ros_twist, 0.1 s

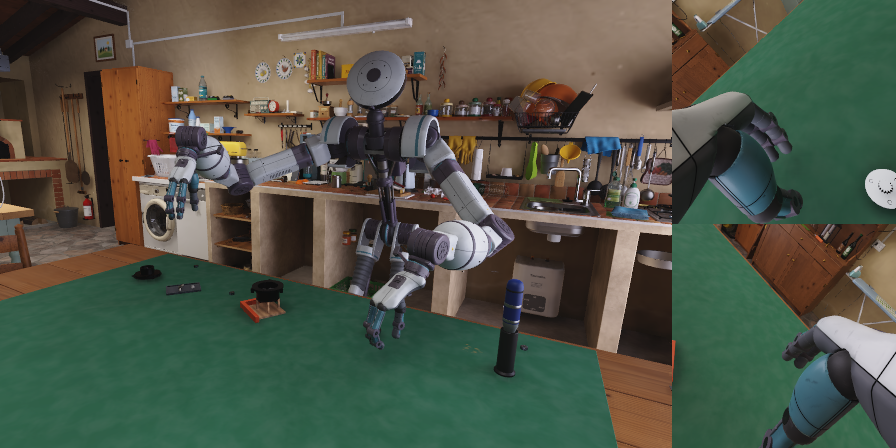R 827 -334 307, 0 -1 -100, 91 42 0, 116, tips 21 -10 153, 34 126 154, 9 127 154. L 812 355 53, 0 -1 -100, -94 35 0, 50, tips 21 -23 153, 33 -93 155, 9 -93 154. Base. Camera 1669 665 531, -86 -46 -21, -48 88 2

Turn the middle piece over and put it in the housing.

right_twist: {linear: {x: 0.000, y: 0.000, z: 0.000}, angular: {x: 0.00, y: 0.00, z: 0.00}}
right_gripper: {position: 0.116}
right_thumb: {thumb_x: 0.000, thumb_y: 0.000, thumb_z: 0.000}
right_index: {index_x: 0.000, index_y: 0.000, index_z: 0.000}
right_middle: {middle_x: 0.000, middle_y: 0.000, middle_z: 0.000}
left_twist: {linear: {x: -0.036, y: -0.035, z: 0.000}, angular: {x: 0.00, y: 0.00, z: 0.00}}
left_gripper: {position: 0.050}
left_thumb: {thumb_x: 0.000, thumb_y: 0.000, thumb_z: 0.000}
left_index: {index_x: 0.000, index_y: 0.000, index_z: 0.000}
left_middle: {middle_x: 0.000, middle_y: 0.000, middle_z: 0.000}
cmd_vel: {linear: {x: 0.000, y: 0.000}, angular: {z: 0.00}}
